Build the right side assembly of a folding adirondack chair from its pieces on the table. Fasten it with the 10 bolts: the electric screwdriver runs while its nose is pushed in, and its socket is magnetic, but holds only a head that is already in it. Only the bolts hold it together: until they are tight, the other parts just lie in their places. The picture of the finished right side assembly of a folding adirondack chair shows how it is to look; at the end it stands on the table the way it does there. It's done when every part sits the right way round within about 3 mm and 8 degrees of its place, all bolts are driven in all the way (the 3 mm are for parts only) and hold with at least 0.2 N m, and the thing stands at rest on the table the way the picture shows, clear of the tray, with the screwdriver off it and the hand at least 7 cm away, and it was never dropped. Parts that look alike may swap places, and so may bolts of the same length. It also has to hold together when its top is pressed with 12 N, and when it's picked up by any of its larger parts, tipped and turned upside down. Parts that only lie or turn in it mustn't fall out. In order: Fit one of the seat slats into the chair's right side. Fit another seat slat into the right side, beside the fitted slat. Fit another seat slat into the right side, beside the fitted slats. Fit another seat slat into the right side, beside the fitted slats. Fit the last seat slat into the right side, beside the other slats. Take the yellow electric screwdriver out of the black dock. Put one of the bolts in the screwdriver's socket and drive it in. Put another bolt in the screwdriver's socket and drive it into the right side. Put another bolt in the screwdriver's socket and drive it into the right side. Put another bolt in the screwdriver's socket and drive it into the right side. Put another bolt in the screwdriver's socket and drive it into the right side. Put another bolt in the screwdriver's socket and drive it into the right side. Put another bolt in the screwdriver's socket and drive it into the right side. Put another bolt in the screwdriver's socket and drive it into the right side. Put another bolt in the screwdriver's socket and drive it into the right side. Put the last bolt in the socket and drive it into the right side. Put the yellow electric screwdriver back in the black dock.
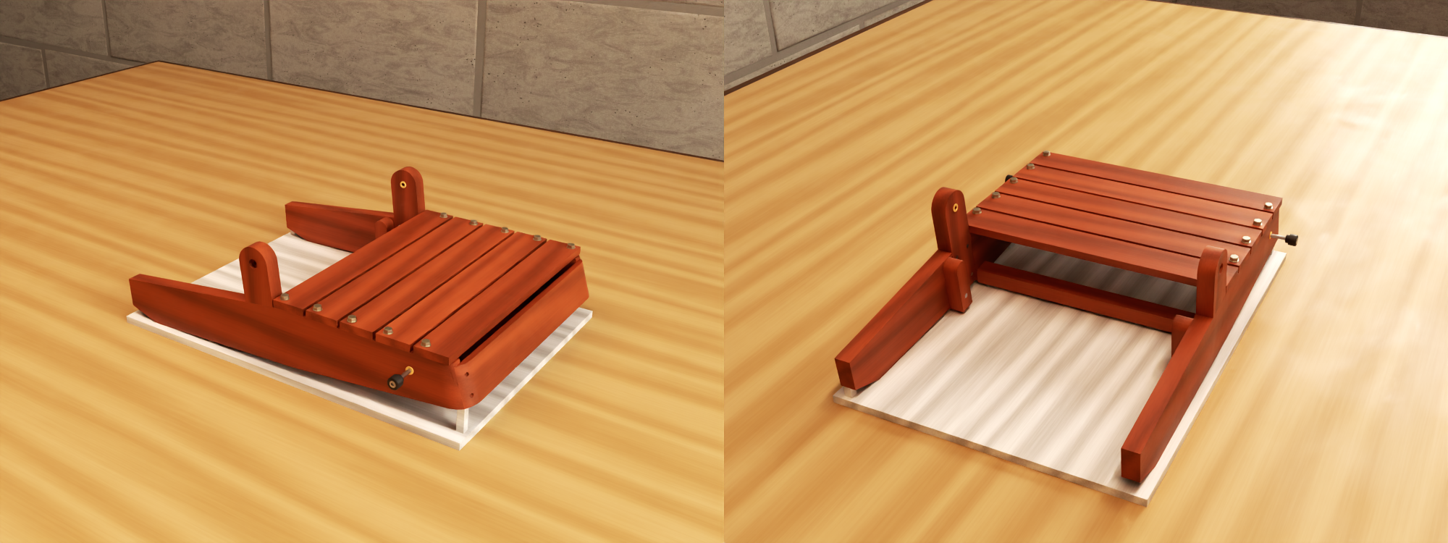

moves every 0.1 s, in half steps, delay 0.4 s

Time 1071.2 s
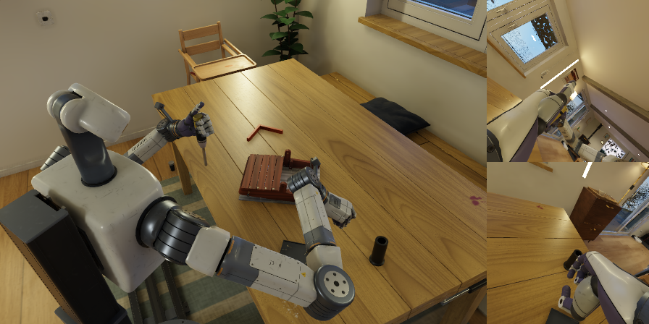C539 R558725446506598520595500469006t518531606i518563608m506543574r490540566l479539560e530689362 L453663496525476406410530468000t569407580i522451586m505456582r489458578l471454575e353720503

B520564433
B516560437
B512556442
B507549449
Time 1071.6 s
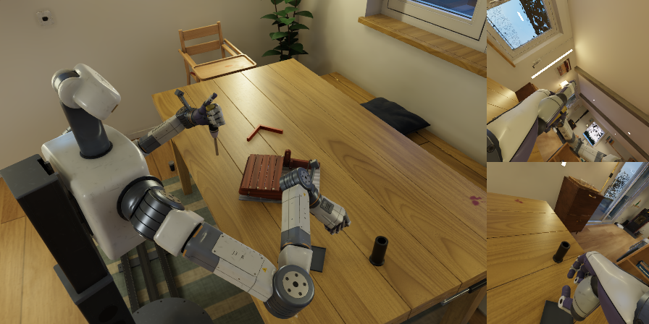C539 R552725440510598518587500450006t518531606i518563608m506543574r490540566l479539560e508689363 L460663511506476403406530487000t569407580i522451586m505456582r489459578l471454575e363720537

B504542457
B503533465
B502524475
B500515484
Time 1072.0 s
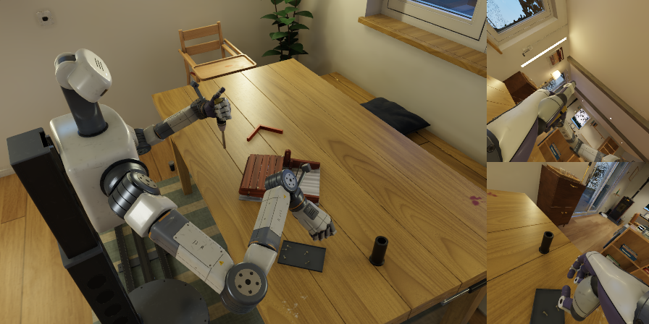C539 R541725434513598516576500435006t518531606i518563608m506543574r490540566l479539560e483689366 L464663521487476404405531505000t569407580i522451586m505456582r489459578l471454575e373720564

hold
hold
hold
hold
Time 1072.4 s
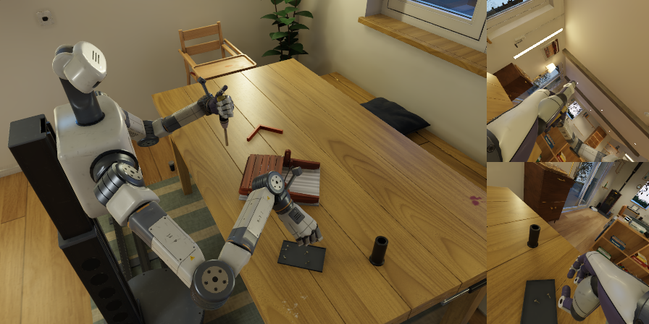C539 R532725430515598514568500427006t518531606i518563608m506543574r490540566l479539560e467689369 L464663525477476406406531515000t569407580i522451586m505456582r489459578l471454575e379720577

hold
hold
hold
hold
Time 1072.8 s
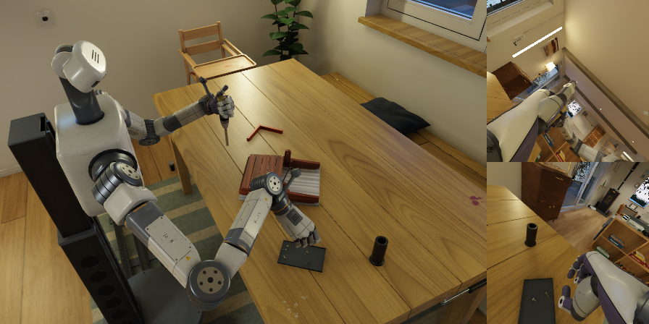C539 R531725429515598514568500426006t518531606i518563608m506543574r490540566l479539560e466689369 L464663524476476406406530516000t569407580i522451586m505456582r489459578l471454575e380720578

hold
hold
hold
hold
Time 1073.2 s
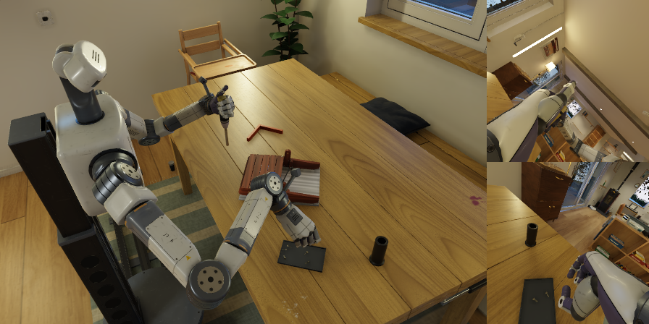C539 R531725429515598514568500426006t518531606i518563608m506543574r490540566l479539560e466689369 L464663524476476406406530516000t569407580i522451586m505456582r489459578l471454575e379720578

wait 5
R500504500t499491500i499508500 L499498496
R500514502t499491501i499510500 L500498490
R500530502t499491501i499508500 L502496477502502500500
R503552504t499496500 L507494456502506500500
R502572502 L509492436500508500500
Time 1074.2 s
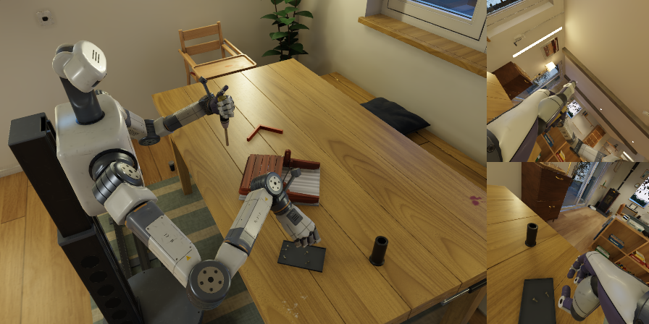C539 R531725429515598514568500426007t518531606i518563608m506543574r490540566l479539560e466689369 L464663524476476406406530516000t569407580i522451586m505456582r489459578l471454575e379720578

R502580502 L514490416500508500500
R502574500 L516488404502508500500
R500554500 L519484397502510500500e560498470
R500532498500498500500 L519484395502510500500
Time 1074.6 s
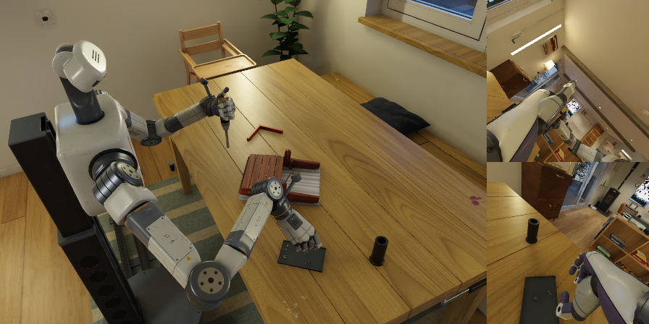C539 R531732430515598514568500426021t517521607i517572608m506543574r490540566l479539560e465691370 L465663519474476406406530518000t569407580i522451586m505456582r489459578l471454574e382720577

R500512498 L521486397502510500500
L522486403502510500500e562492461
L520488413502508500500
R500500500 L515490431502506500500
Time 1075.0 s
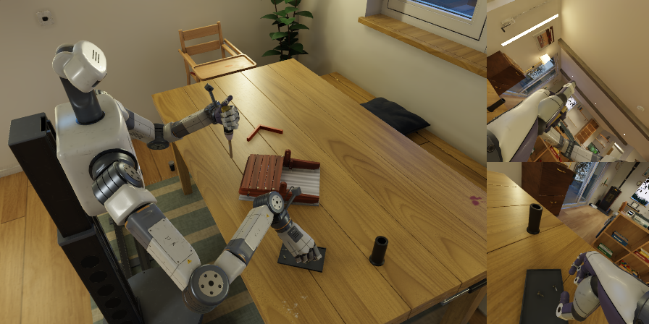C539 R532746430515598514568500426022t516521606i517572608m506543574r490540566l479539560e463696371 L468660500468476409408530525000t569407580i522451586m505456582r489459578l471454574e392721571

L508492452
L504494473
L500496488500500500500e506496499
hold
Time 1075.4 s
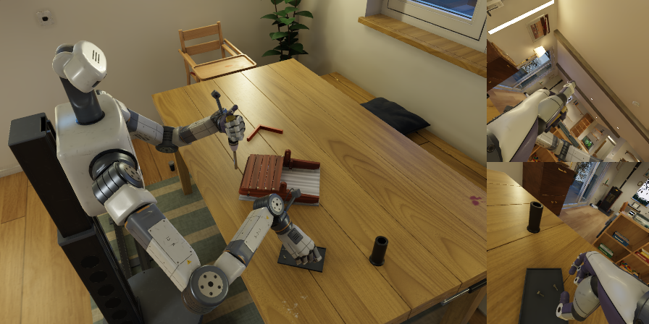C539 R532747429515598514568500427022t516521606i517572608m506543574r490540566l479539560e462697371 L472658481461476411410530531000t569407580i522451586m505456582r489459578l471454574e404720563

hold
hold
hold
hold
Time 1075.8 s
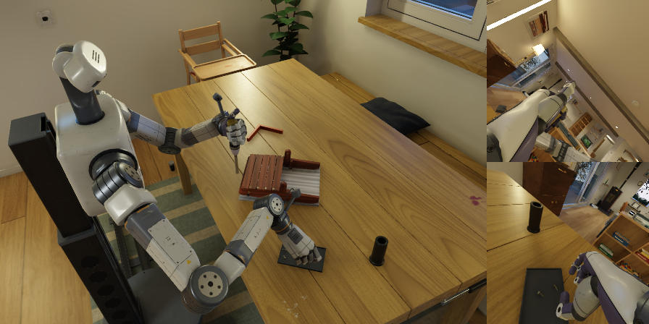C539 R532747429515598514568500427022t516521606i517572608m506543574r490540566l479539560e462697371 L473657476460476411410530532000t569407580i522451586m505456582r489459578l471454574e408719559

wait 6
L500498500502500498500
hold
hold
hold
hold
hold
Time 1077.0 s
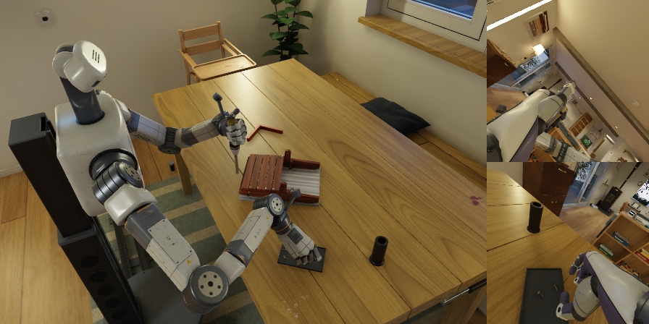C539 R532747429515598514568500427022t516521606i517572608m506543574r490540566l479539560e462697371 L473657476461476411410531532000t569407580i522451586m505456582r489459578l471454574e408719559

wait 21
Rt501506500i500495500
R500508500t501511500
R502518502i501495500
R507536503t500501500i501495500
R509546505t500498500i501495500e502512512
R507548507500498500500t500498500i500496500 L500500500
R505540505t500502500
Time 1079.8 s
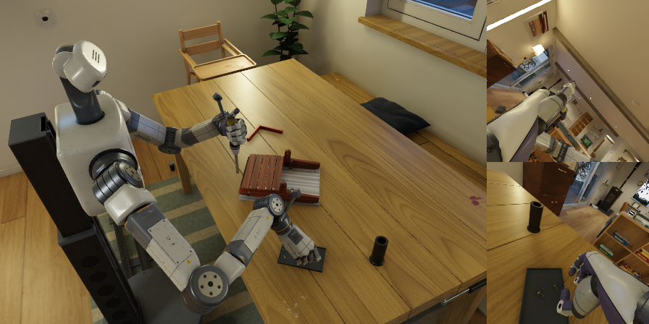C539 R532748429515598514568500427012t517528607i517568608m506543574r490540566l479539560e462697371 L473657476460476411410531532000t569407580i522451586m505456582r489459578l471454574e408719559

R501532504t500500499
R500522500t501503498i501496498m500500499r500500498l500500499
R500514498t500506497i501493497m500500497r500500497l500500497
R500510498t500506498m500500497r500500497l501500497
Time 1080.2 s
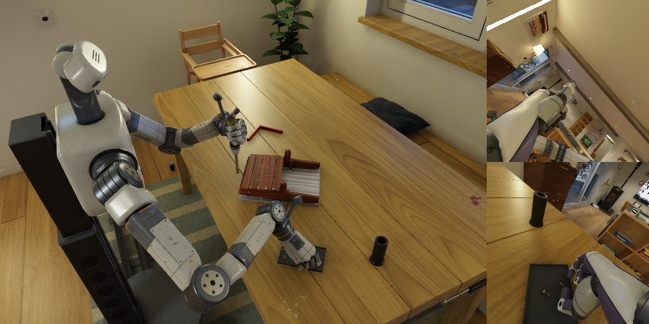C539 R533756431514598514569500427009t517528607i518563608m506543574r490540566l479539560e462699373 L473657476461476411410531532000t569407580i522451586m505456582r489459578l471454574e408719559

R500506500t499500502i499503502m500500502r500500502l500500501
R500506500t500497502m500500502r500500502l500500502
Rt500497502i499505502m500500502r500500502
R500506498i499504501m500501501l500500501
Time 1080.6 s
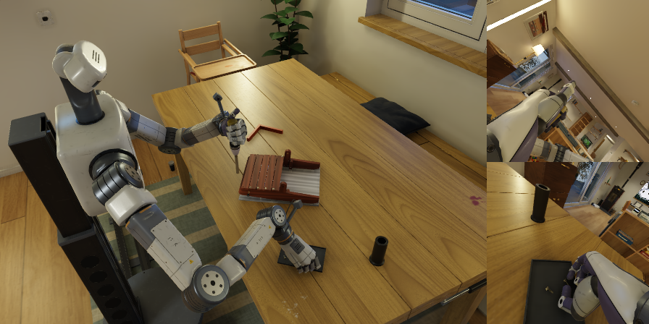C539 R534760431514598514569500427002t518533604i519558606m506543572r490540564l479539558e462701374 L473657476460476411410531532000t569407580i522451586m505456582r489459578l471454574e408719559

R500506498
hold
Ri499504501
hold
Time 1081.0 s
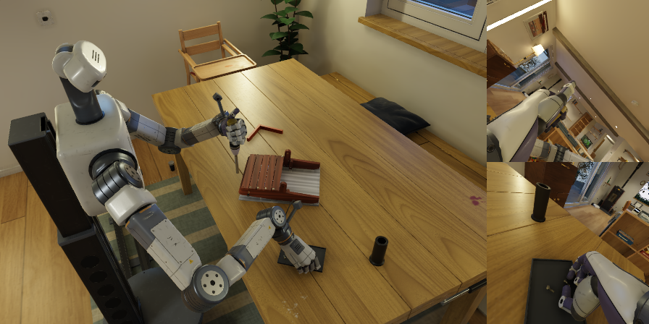C539 R533761431515598514569500428005t517532606i518560607m507543573r490540566l479539559e462702374 L473657476460476411410531532000t569407580i522451586m505456582r489459578l471454574e408719559

Ri499504502
hold
Rt500501500i499502501
Rt500503499i500499499m500500499l500500499
Rt501505498i501496498m500500497r500500497l500500498
Rt501506498i501495498l501500497
Rm500500497r500500497l501501497
Rt500503499i500497500m500500497r500500497
R500498500500500500500m500500497r500500497l501500498
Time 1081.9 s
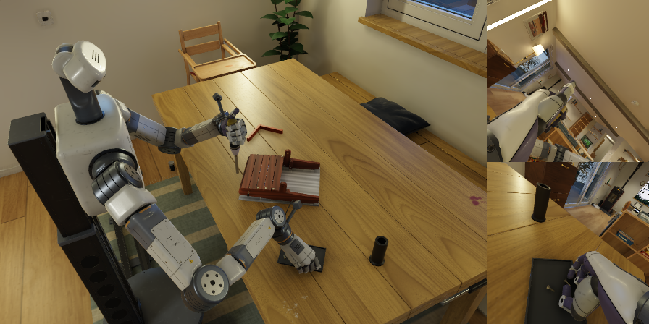C539 R534761431515598514569500428004t517534606i518561606m507544574r490540566l479539559e462702375 L473657476460476411410531532000t569407580i522451586m505456582r489459578l471454574e408719559

R500498500t500502499i500498500m500500497r500500497l500500498
Rt500502500i500498500m500500497r500500497l500500498
Rt500503500i500498500m500500497r500501497l500500498
Ri500497500m500500497l500501498
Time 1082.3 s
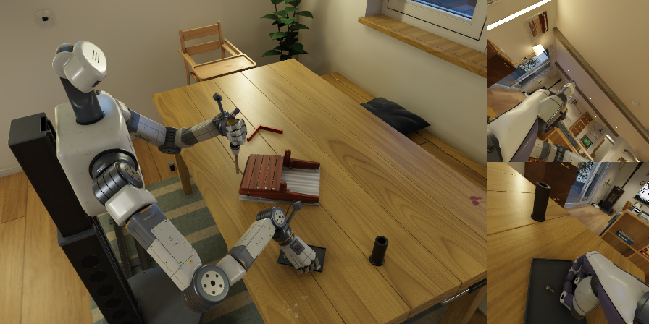C539 R534762431515598514569500428000t518539604i519556605m507544570r490540562l479540556e462702375 L473657476460476411410531532000t569407580i522451586m505456582r489459578l471454574e408719559

Rt500502500i500498500m500500497
Rt500502500i500498500m500501498r500501499
R500502500t500503499i500497499l500501499
R500504498502502500500m500501499r499501499
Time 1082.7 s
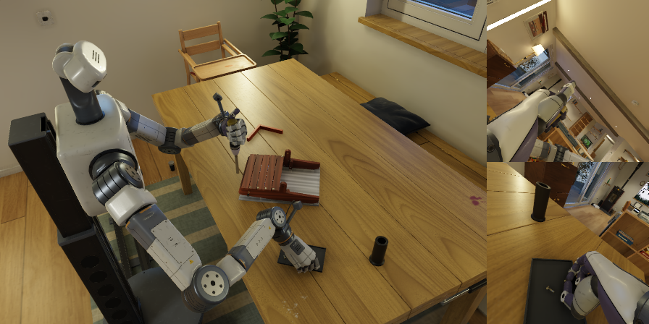C539 R534761431515598514569500428000t518540604i519555606m507544566r490540558l479540553e462702375 L473657476460476411410531532000t569407580i522451586m505456582r489459578l471454574e408719559

Rt501504498i501496498r499501499l500501499
hold
Rr500501499
Rt500504498
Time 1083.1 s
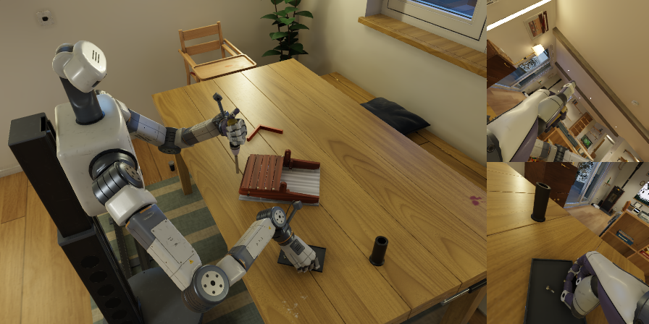C539 R534761431515598514569500427000t518541605i519554607m507545563r490541557l478541552e462702375 L473657476460476411410531532000t569407580i522451586m505456582r489459578l471454574e408719559

hold
Rr500501500
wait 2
R500502500
R500500500
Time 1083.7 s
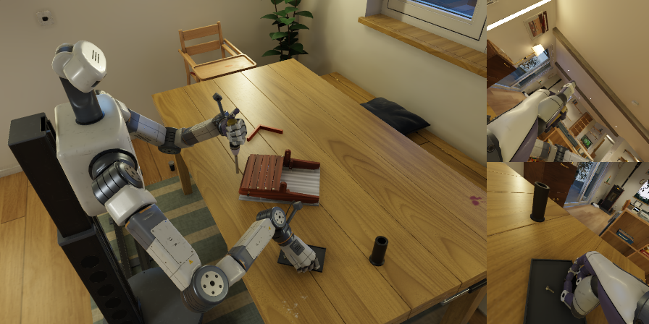C539 R534761431515598515568500427000t518541605i519554606m507545563r490543556l478542551e461702374 L473657476460476411410531532000t569407580i522451586m505456582r489459578l471454574e408719559

R500498500
R500494500
R500486500
R500476500
R500470500
R500466500
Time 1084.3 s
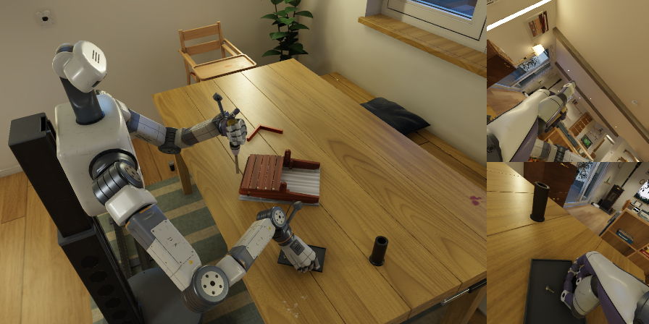C539 R534761431515598515568501427000t518541605i519554607m507545563r490543556l478542551e461702374 L473657476461476411410531532000t569407580i522451586m505456582r489459578l471454574e408719559

R500468500
R500474500
R498482500
hold
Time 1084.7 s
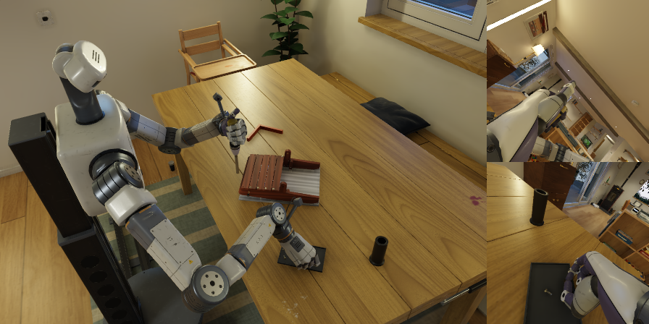C539 R534756431515598515568501427000t518541605i519554607m507545563r490543556l478542551e462700374 L473657476460476411410531532000t569407580i522451586m505456582r489459578l471454574e408719559

hold
hold
hold
hold
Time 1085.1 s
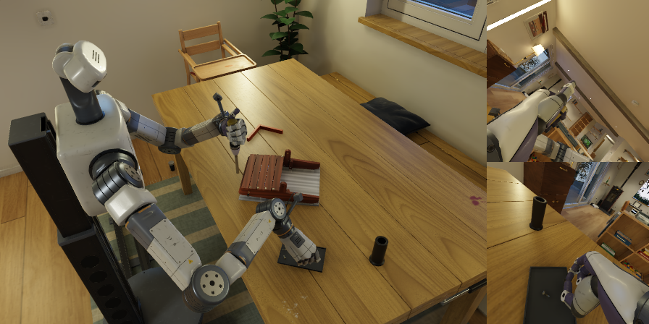C539 R534752431515598515568500427000t518541605i519554607m507545563r490543556l478542551e462699373 L473657476460476411410531532000t569407580i522451586m505456582r489459578l471454574e408719559

hold
hold
Rt501504498
hold
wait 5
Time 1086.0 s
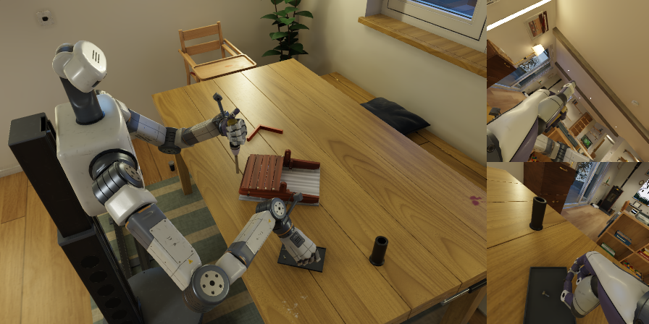C539 R534752431515598515568501427000t518541605i519554607m507545563r490543556l478542551e462699373 L473657476460476411410531532000t569407580i522451586m505456582r489459578l471454574e408719559

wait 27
R498498502500498500500t501508496i501493496
R495494505502494500500t502511494i502489494
R488488512504488501500i502489493
R479482518509482503500t502512493
R470476525512476502500
R463470535515470504500
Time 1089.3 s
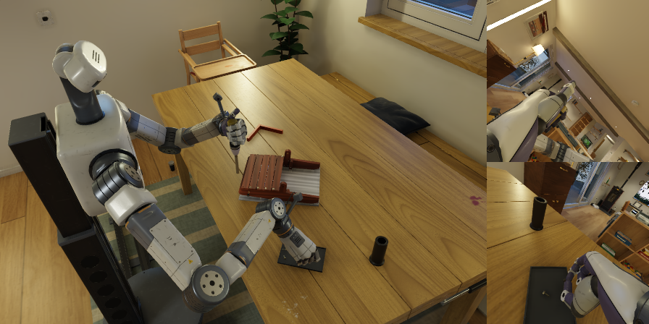C539 R533752431515598515569501428000t518541605i519554607m507545563r490543556l478542551e462699373 L473657476460476411410531532000t569407580i522451586m505456582r489459578l471454574e408719559

R460464539517466505500i502488492
R456462540517464505500e490462465
R454464540517462505500
R454464542519462505500
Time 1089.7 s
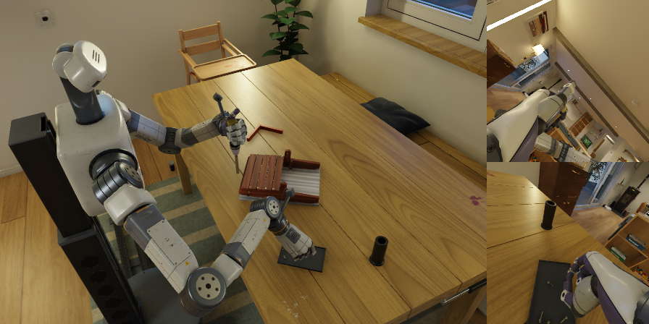C539 R529748435511597523578506438000t518541605i520554607m507545563r490543556l478542551e461696369 L473657476460476411410531532000t569407580i522451586m505456582r489459578l471454574e408719559

R454466542519462505500
R456466540519464505500
R456466540517464505500
R456466540517464505500
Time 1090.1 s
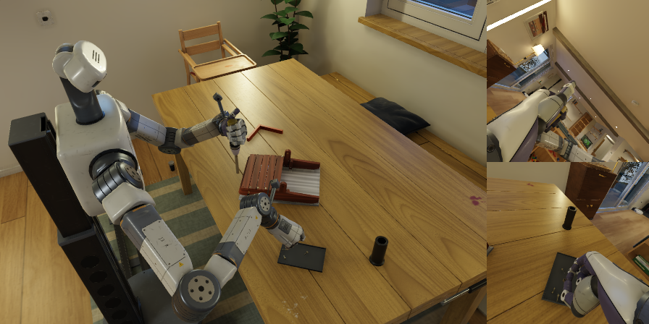C539 R520740444501594535591514460000t518541605i519554607m507545563r490543556l478542551e459690363 L473657476460476411410531532000t569407580i522451586m505456582r489459578l471454574e408719559

R458464542519464505500
R459464544519462505500
R459464544519462505500
R457466544519464505500
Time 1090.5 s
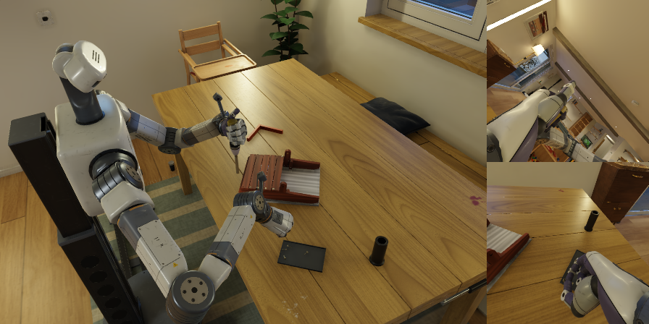C539 R510734453487589545597521486000t518541605i519554607m507545563r490543556l478542551e457685359 L473657476460476411410531532000t569407580i522451586m505456582r489459578l471454574e408719559

R457466544517464505500
R459464544517464505500
R461464543517464505500
R461466543519464505500
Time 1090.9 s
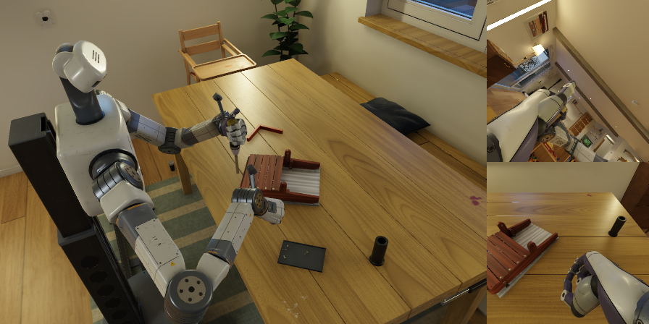C539 R501726461472582550596524514000t518541605i519554607m507545563r490543556l478542551e456682357 L473657476460476411410531532000t569407580i522451586m505456582r489459578l471454574e408719559

R462470539517466503500
R465474534515470504500
R474478527511476502500
R483484519509484503500
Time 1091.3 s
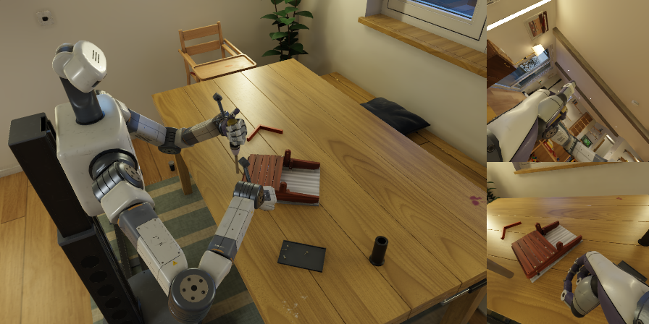C539 R492719470457575551589524540000t518541605i519554607m507545563r490543556l478542551e458682358 L473657476460476411410531532000t569407580i522451586m505456582r489459578l471454574e408719559

R491490510504492501500
hold
R498500500
hold
